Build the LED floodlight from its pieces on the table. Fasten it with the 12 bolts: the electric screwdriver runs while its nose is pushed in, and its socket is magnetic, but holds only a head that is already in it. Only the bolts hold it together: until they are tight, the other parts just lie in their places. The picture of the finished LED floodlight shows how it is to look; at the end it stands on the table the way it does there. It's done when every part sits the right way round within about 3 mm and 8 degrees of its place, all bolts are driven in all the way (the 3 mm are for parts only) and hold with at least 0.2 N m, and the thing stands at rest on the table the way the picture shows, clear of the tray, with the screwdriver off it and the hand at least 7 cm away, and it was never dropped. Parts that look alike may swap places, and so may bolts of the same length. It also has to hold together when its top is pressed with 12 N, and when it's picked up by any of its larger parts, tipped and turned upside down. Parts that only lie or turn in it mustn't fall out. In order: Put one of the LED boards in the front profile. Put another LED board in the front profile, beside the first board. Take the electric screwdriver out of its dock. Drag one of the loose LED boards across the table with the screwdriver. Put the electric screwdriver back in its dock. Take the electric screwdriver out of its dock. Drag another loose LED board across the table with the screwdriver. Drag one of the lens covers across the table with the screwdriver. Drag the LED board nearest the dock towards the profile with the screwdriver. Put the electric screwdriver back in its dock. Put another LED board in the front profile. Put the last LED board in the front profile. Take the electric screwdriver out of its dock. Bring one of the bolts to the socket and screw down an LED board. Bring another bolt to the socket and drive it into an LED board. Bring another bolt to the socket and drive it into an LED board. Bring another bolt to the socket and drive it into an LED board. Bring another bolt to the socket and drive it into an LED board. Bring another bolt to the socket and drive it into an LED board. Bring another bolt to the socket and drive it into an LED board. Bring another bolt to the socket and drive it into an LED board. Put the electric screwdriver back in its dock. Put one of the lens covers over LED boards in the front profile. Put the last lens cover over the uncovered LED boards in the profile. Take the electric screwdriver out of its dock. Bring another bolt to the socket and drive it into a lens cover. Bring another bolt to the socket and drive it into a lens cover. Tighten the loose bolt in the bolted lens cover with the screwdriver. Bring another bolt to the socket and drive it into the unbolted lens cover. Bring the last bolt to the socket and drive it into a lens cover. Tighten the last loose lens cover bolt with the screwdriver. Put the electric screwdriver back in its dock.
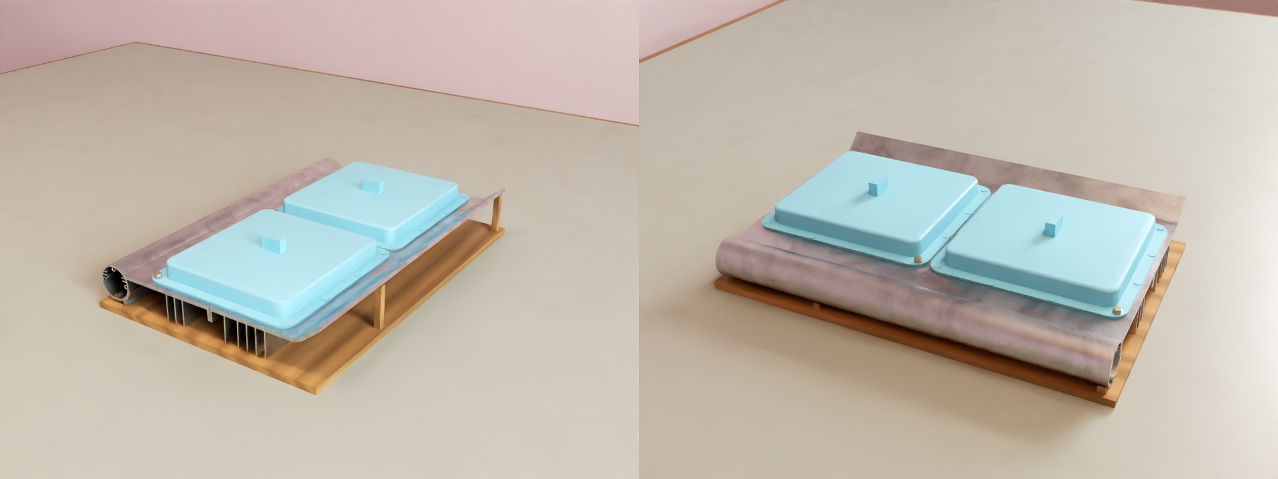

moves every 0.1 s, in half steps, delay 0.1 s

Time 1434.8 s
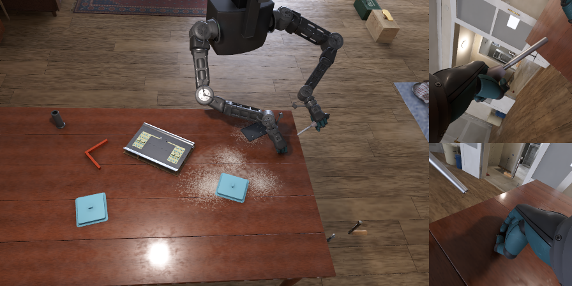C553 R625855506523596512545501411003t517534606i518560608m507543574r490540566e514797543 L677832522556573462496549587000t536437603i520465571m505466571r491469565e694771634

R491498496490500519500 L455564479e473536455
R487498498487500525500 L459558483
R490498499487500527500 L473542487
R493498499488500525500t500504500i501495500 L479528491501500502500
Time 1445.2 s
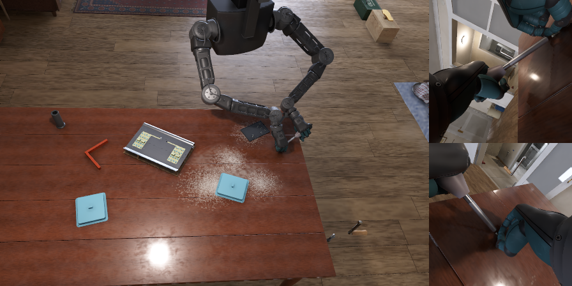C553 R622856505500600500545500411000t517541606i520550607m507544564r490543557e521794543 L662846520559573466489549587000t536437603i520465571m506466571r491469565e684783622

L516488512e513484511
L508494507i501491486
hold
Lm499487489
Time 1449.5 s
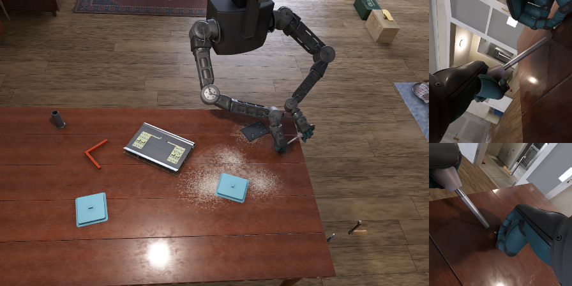C553 R621856505500600500545500411000t517541606i520550607m507544564r490543557e520794543 L665849518556573462495549587000t536437603i520465571m506466571r491469565e685782623

L500500500500500500500
L500500500
hold
hold
hold
hold
hold
hold
Lm499487489
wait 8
Lm500487489
hold
hold
Li502491486
hold
hold
hold
hold
hold
hold
Lr498488487
hold
Li501491486
hold
Lm500487488
hold
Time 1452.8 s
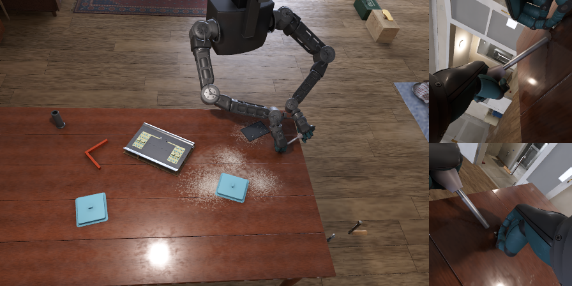C553 R621856505500600500545500411000t517541606i520550607m507544564r490543557e520794543 L665849518556574462495549587000t536437603i520465571m505467570r491470565e685782623

hold
Lr499488487
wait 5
R496502497
R494494497 L509490504m500487489r500488487
R490486494 L523480508
R495484496 L533472510
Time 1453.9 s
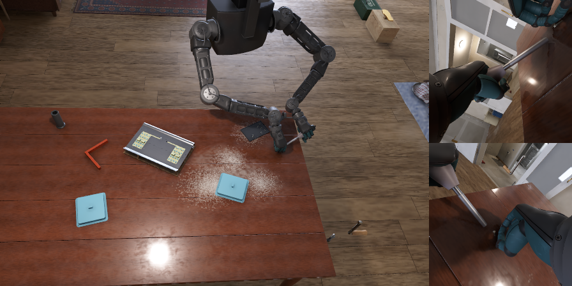C553 R620855505500600500545500411000t517541606i520550607m507544564r490543557e520794543 L666848519556573462495549587000t536437603i520465571m506467570r491470565e686782624

L534472509
L523480505
hold
hold
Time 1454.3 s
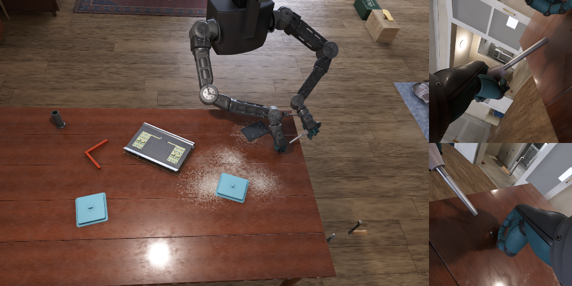C553 R620853504500600500545500411000t517541606i520550607m507544564r490543557e519794542 L672843520556573462496549587000t536437603i520465571m506467570r491470565e689778629

Lr499488487
hold
L500498500
hold
R500496500502502499500t503515490i503487490m500501499r500500499 Li502491486
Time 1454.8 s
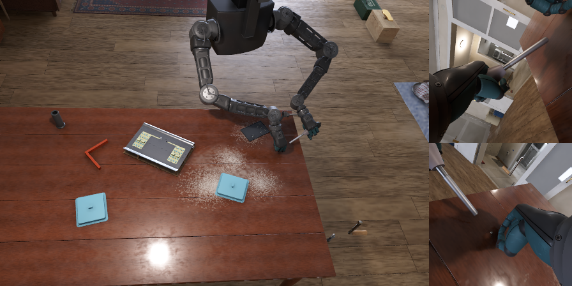C553 R620853504500600500545500411000t517541606i520550607m507544564r490543557e519794542 L671843520556573462496549587000t536437603i520465571m506467570r491470565e689778629

R500482500503504496500t503516489i503486489m500501500
R496474500505508488500t503515490i503487490m500500501r500499500
R488478504512522471500t502508494i502494494m500498503r500498503e456512499 L500498500
R485490506514528463500t501498499i500504499m500497505r500497507 Lr498488487e501494497
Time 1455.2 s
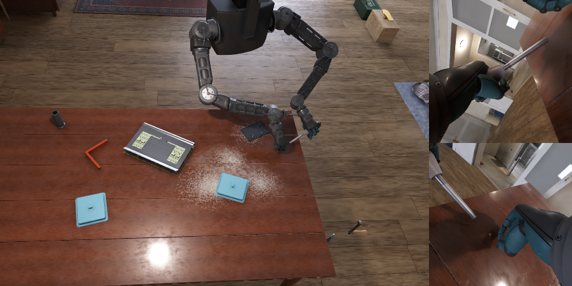C553 R620850505507600503540500408000t517541606i519550607m507545564r490542557e514794542 L672843520556573462496549587000t536437603i520465571m506467570r491470565e689778629

R488506507512522471500t501493501i499510501m499499505r500498508
R496512505507512483500m499500504
R499510503t500495501i499506501m500500503r500500503
R499502498501502497500m500500502
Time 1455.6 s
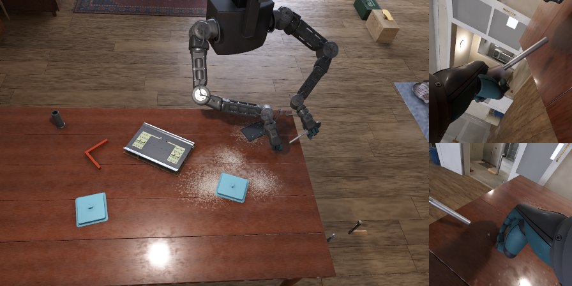C553 R618850506526596508527500404001t518535607i518559608m506543570r490540565e509798544 L672843520556573462496549587000t536437603i520465571m506467570r491470565e689777628

Rm500500502
Rm500500502
Rm500500502 Li501491486
Rm500501502 Lr499488487
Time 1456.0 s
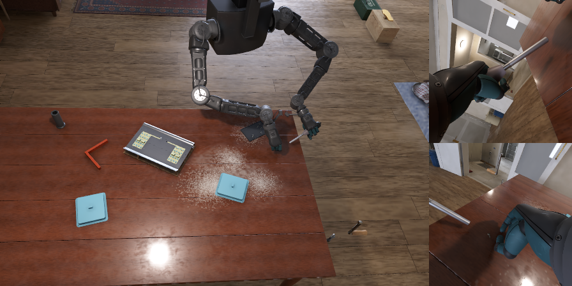C553 R618850506527596508526500404002t518534607i518560608m506543573r490540566e509798544 L671843520556573462496549587000t536437603i520465571m506467570r491470565e689777628

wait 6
Lr500487487
hold
Lm500486490
hold
hold
hold
Lm500487489r499488487
Li502491486
hold
hold
Lr498488487
R503502501
R515508506
R528514510
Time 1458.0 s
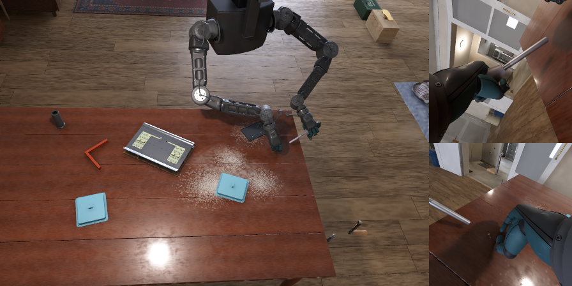C553 R619851506527596508526500404003t518534607i518560608m506543574r490540566e509798544 L671843520556573462496549587000t536437603i520465571m506466571r491470565e689777628

R529516512
R521516509
R508518502498500501500
R502518499
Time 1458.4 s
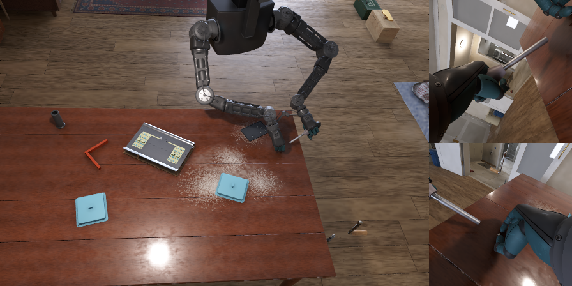C553 R624854508527596508526500404003t518534607i518560608m506543574r490540566e514799546 L671843520556573462496549587000t536437603i520465571m506466571r491470565e689777628

R500512500
Lm499487489
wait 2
Lr499488487
Rt500499501 Li501491485
Rt499502501i500497501 Lm500487489
Rt500504500i501495500
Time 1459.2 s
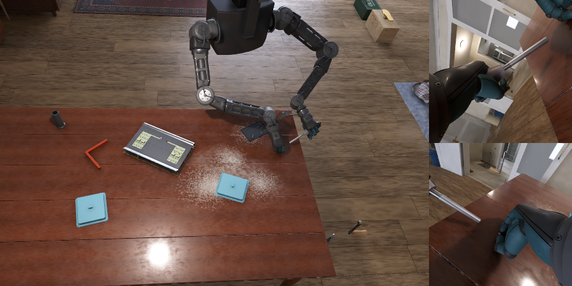C553 R624856508526596507526500404003t518534606i518560608m506543574r490540566e515800546 L671843520556573462496549587000t536437603i520465571m505467571r491470565e689777628

hold
Ri501495500
Ri500495500 Lr500487487
Rt500497500i500498500
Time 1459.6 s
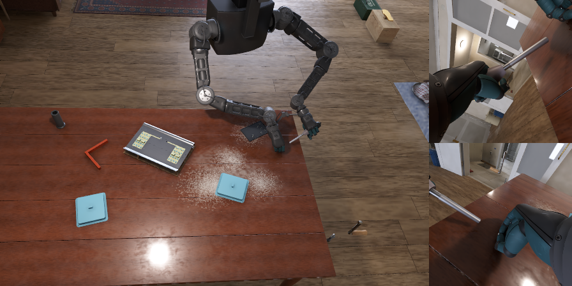C553 R624856508526596507526500404000t518538606i519555608m506543574r490540566e515800546 L671843520556573462496549587000t536437603i519465571m505467570r491470565e689777628

Rt500500499i500499499m500500499r500500499
Rt500501499m500500497r500500497
Rt500503499i500498499
R499498503m500500497r500500497
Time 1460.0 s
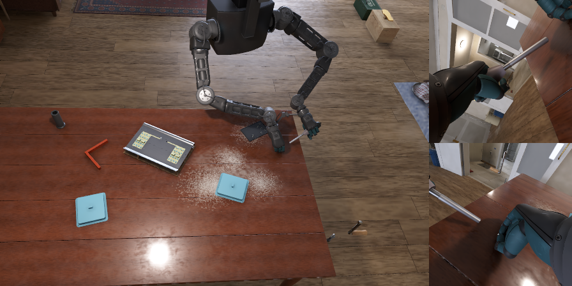C553 R624856508526596507526500404000t518537605i519554607m506544572r490540564e515800546 L671843520556573462496549587000t536437603i519465571m505467570r492469565e689777628

R499494503m500500497r500500497
R501486502m500500497 Lr499488487
R502480499t500503499m500500497r500501498 Lm500487489
R501480497
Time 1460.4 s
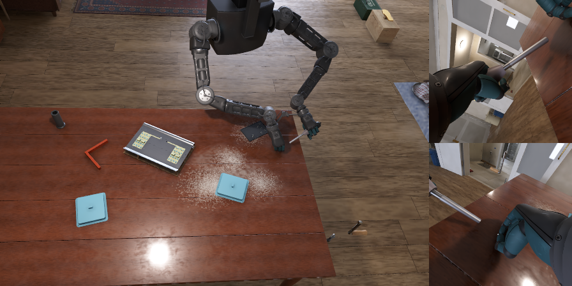C553 R624855508526596507526500404000t518537606i519553607m506544569r490540561e515800546 L671843520556573462496549587000t536437603i519465571m505467570r491469565e689777628

R501482497r500501499
R502488499i500497499r500501499 Lr498488487
hold
hold
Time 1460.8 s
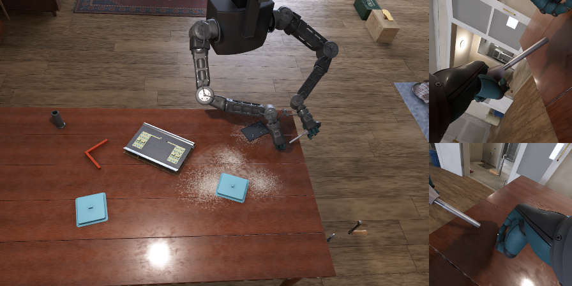C553 R624851508526596507526500404000t518537606i519553608m507544567r490542559e514799545 L671843520556573462496549587000t536437603i519465571m505467570r491470565e689777628

hold
hold
hold
Li502491486
hold
Lr499487487
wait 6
R502496499500496500500 Lr499487487
R504486495500486500500
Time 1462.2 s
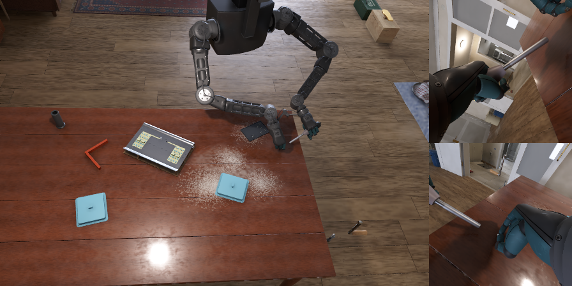C553 R624851508526596507527500404000t518537606i519553608m507544567r490542559e515799545 L671843520556573462496549587000t536437603i520465571m505467570r491470565e689777628

R506490490500478500500
R506512485500474500500
R503530489500476500500e498492492 L500492500
R502530495i500498499m500501499 L500474500
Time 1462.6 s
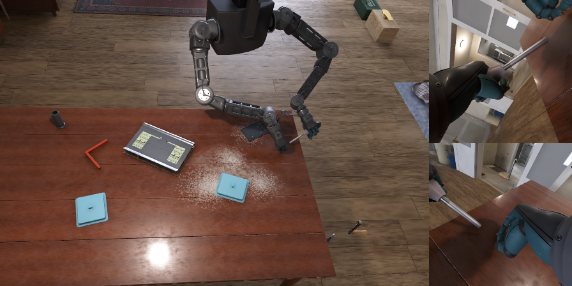C553 R625853506524596512544500410000t518539605i519552607m507544567r490542559e514796543 L671843520556573462496549587000t536437603i520465571m505467570r491470565e689777628

R499522498 L501454497
R501512502t500501500i500499500m500500501 L501438497
Rt500498500i500502500m500499501 L505440502
Rt500496500i499504500 L518458508e516474516
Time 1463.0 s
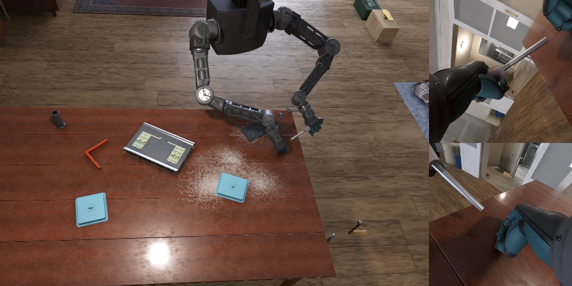C553 R625856506524596512545500411000t518538606i519552607m507544567r490542559e514797544 L672832520556573462496549587000t536437603i520465571m505467570r491470565e692773631

Rt500495500i499507500m500500501r500500501 L522492511500498500500
R497498499497500506500t500497500i499506500m500500502r500499504 L505532502
R492498498494500515500t500499501m500501504r500499505 L483558489
R488498495489500522500r500499505 L465562482
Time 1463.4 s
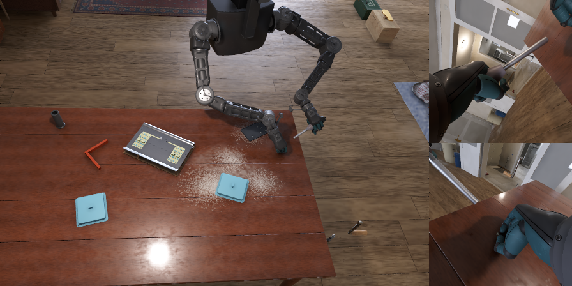C553 R624855506521597511545500411002t518534605i518559607m507544568r490541562e514797543 L674835521557573462495549587000t536437603i520465571m505467570r491470565e692773632

R488498495487500525500m500500502 L466552484e475528466
R493498499487500527500m500500502 L475536488i501491485
R496498500489500522500t500505500i501496500m500499503r500500501 L481522490
R497500499493500513500 L485518492
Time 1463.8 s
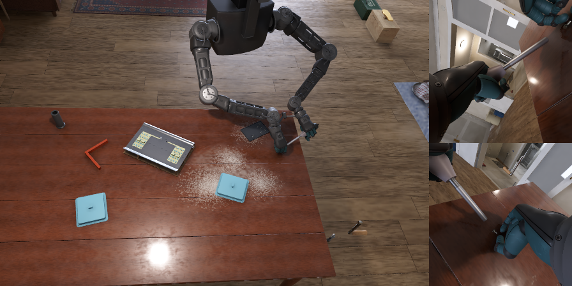C553 R621855505502600501545500411001t518535606i518559607m507544572r490540566e520794542 L667845517557573462495549587000t536437603i520465571m505467570r491470565e686780624

Ri501496500 L486516496
R500502500i500496500 L489512497
R501504502i500496500 L496506497
R501506502t500503500i500496500
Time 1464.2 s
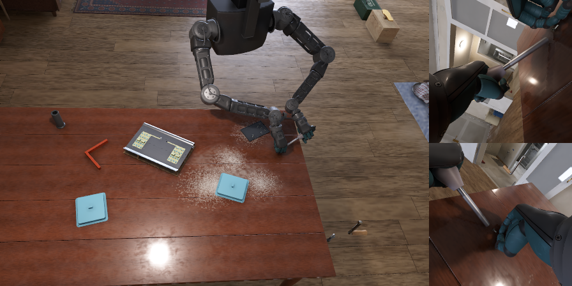C553 R621856505500600500545500411000t518539606i519553608m507543574r490540566e521794543 L665848517557573462495549587000t536437603i519465571m505467570r491470565e685782623

Rt500504500 L500500500
Rt500500499i500499500
Rt500503498i500497499m500500498r500500498
Rm500500497r500500497
Rm500500497r500500497
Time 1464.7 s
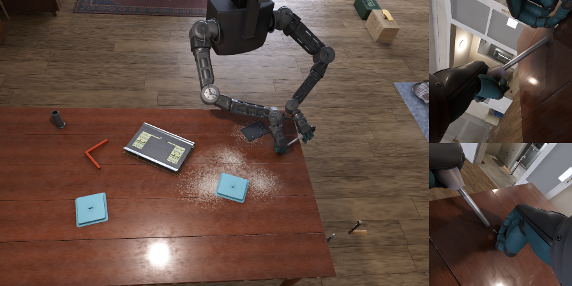C553 R621856505500600500545500411000t517540606i519552607m507543572r490540564e521794543 L665848517557573462495549587000t536437603i519465571m505467570r491470565e685782623

R498504501m500500497r500500497
Rm500500497r500500497
Rm500500497
Rr500501498
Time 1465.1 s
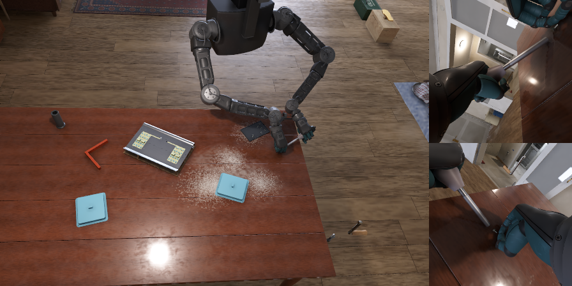C553 R621856505500600500545500411000t517541606i519552607m507543567r490541560e521794543 L665848517557573462495549587000t536437603i519465571m505467570r491470565e685782623

Rm500501498
Rr500501499
hold
Li502491486
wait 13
Li501491486
hold
hold
hold
hold
hold
hold
hold
hold
R500504500t501507496i501493496m500500501 L497498504500498500500
R501502497t502514491i503487491 L492498507498494501500
R502500499t504520485i505482486m500500499r500500499 L489498508498492501500
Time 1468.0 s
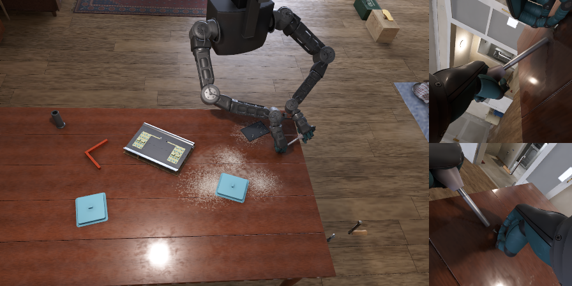C553 R621856504500600500545500411000t517541606i519551607m507544567r490542559e521794543 L665848517558573463493550587000t536437603i520465571m505467570r491470565e684783622

R503498501i504482486m500500497r500501498 L488500504
R505500502r500501498 L492500498
Rt503521485m500501498r500501498 L495502496m501486489
R503500501i504482486
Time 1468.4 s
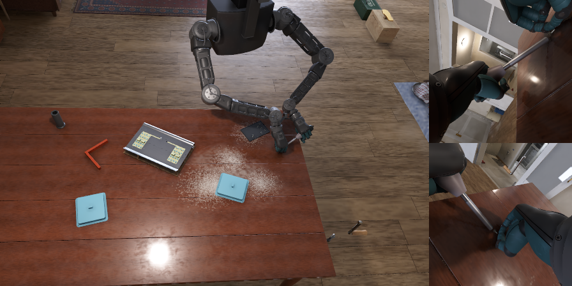C553 R622856505500600500545500411000t518541606i520551607m507545564r490543557e522794543 L663849517558573464492550586000t536437603i520465571m506467571r491470565e683784621

R501502502 L497502499
R501504502t504521485m500500499
L497500499m500487489
hold
hold
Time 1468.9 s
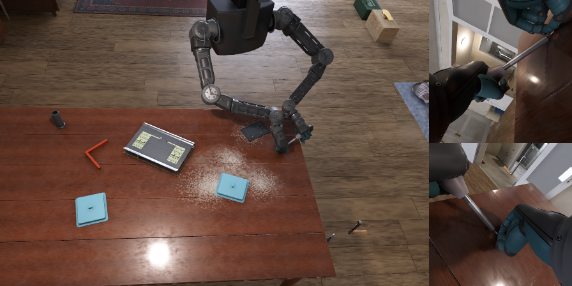C553 R622856505500600500545500411000t517542606i519551607m507545563r490543556e522794543 L662849517558573463491550586000t536437603i520465571m505467571r491470565e683784621

Lm499487489
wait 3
Li502491485
hold
L496500500
L494500501
L494500501
L496500500
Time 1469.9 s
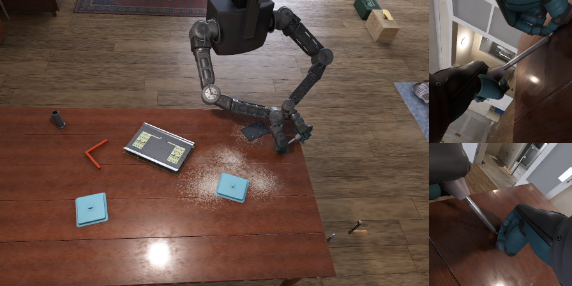C553 R622856505500600500545500411000t517542606i519551607m507545563r490543556e522794543 L661849517558573463491550586000t536437603i520465571m505467571r491470565e683784621

hold
L496500497
L496500497
L495500498
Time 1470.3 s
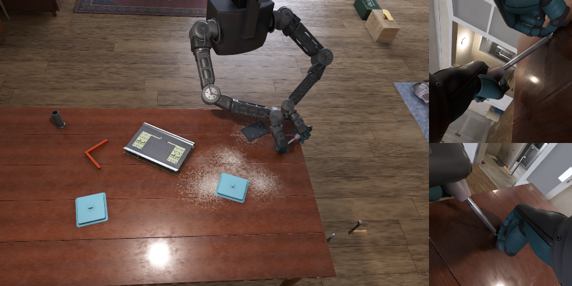C553 R622856505500600500545500411000t517542606i519551607m507545563r490543556e522794543 L661849517558573463491550586000t536437603i520465571m505467571r491470565e682785621

L497496499
L497494499
L499494498
hold
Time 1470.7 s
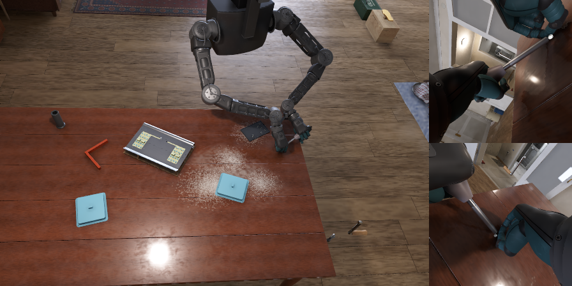C553 R622856505500600500545500411000t517542606i519551607m507545563r490543556e522794543 L660848517558573464492550586000t536437603i520465571m505467571r491470565e682785620

L501498502
L503502505
L506504506
Li501491485
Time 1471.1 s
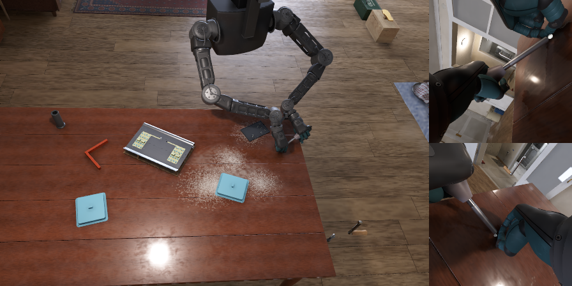C553 R622856505500600500545500411000t517542606i519551607m507545563r490543556e522794543 L660849517558573464492550586000t536437603i520465571m505467571r491470565e682785621

L501502502
hold
L497500499
L495498498
L495496498
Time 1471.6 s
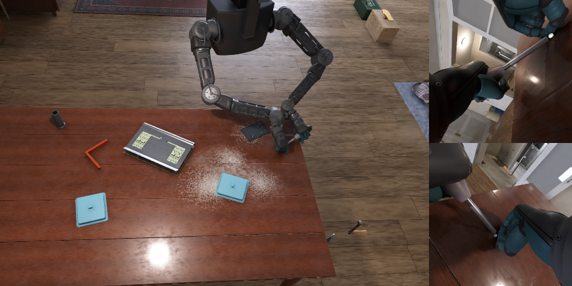C553 R622856505500600500545500411000t517542606i519551607m507545563r490543556e522794543 L660849517558573464491550586000t536437603i520465571m505467570r491470565e682785621

L496494497e501492493
hold
hold
L504502503
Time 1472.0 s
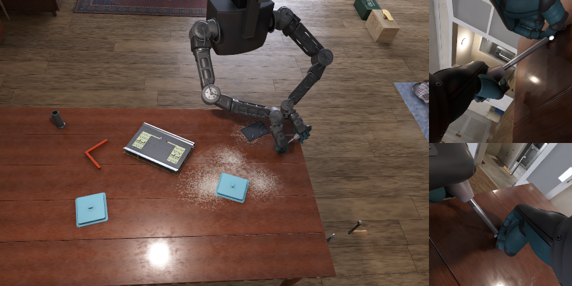C553 R622856505500600500545500411000t517542606i519551607m507545563r490543556e522794543 L660848517558573464492550586000t536437603i519465571m505467570r491470565e682784620

Ri505481485 L505502502
L505504502m500486489
L505502502
Ri505481485 L503502501
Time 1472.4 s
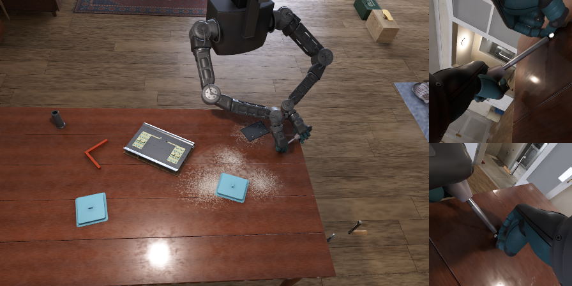C553 R622856505500600500545500411000t517542606i519551607m507545563r490543556e522794543 L661849517558573463491550586000t536437603i519465571m505467571r491470565e682784620

L500500500
L496500500
L495500498i502491486
L496496497
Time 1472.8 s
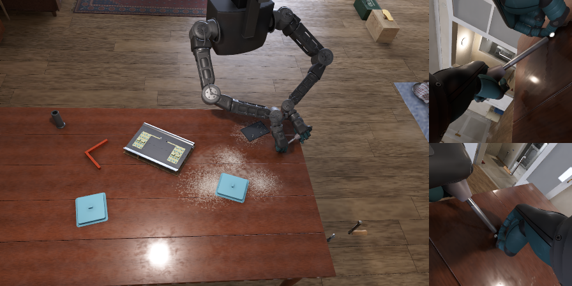C553 R622856505500600500545500411000t517542606i519551607m507545563r490543556e522794543 L660849517558573463491550586000t536437603i520465571m505467571r491470565e682784620

L497494499
L499492498
L500494500
L504494503
